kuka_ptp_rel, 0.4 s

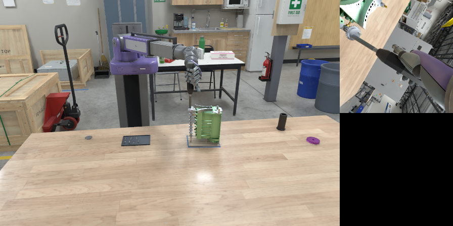R joints -34 90 196 -64 -46 -13, 815 316 336, 64 -70 -30, 71 70 -11, 0, tips 65 96 79, 21 42 87, 5 33 80, -11 29 74, -28 36 70. Torso joints 679. Base. Camera 1829 171 659, -91 7 -42, 8 100 -1

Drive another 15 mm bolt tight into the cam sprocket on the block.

PTP_REL {A1 -0.03, A2 -0.13, A3 -0.4, A4 -0.12, A5 0.03, A6 0.17}
